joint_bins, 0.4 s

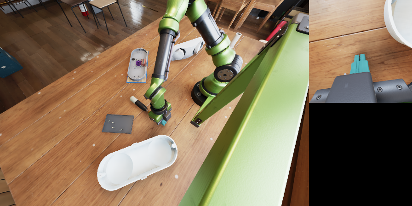R joints -8 49 70 126 -61 57 -89, 92 300 28, -23 0 -97, 1 100 0, 2. Camera 21 451 527, 30 -36 -88, -77 -64 0

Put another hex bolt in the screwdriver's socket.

129 128 127 127 128 129 125 0
